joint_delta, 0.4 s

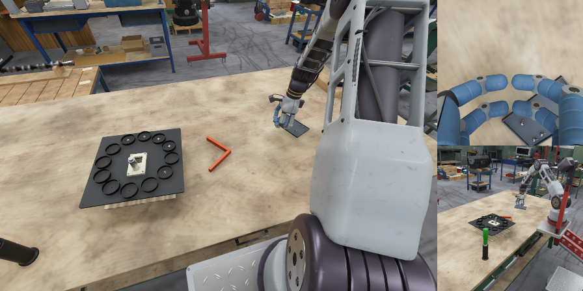R joints 29 49 92 10 43 -17, 817 -266 57, 0 13 -99, 94 -32 -5, 4, tips 19 -10 130, 18 10 130, -18 10 130, -18 -10 130. Torso joints 405. Base. Head -16 48. Camera 290 168 614, 64 -18 -74, -27 -96 0

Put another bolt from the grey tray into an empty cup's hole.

R563565426517506565500t500500500i500500500m500500500r500500500
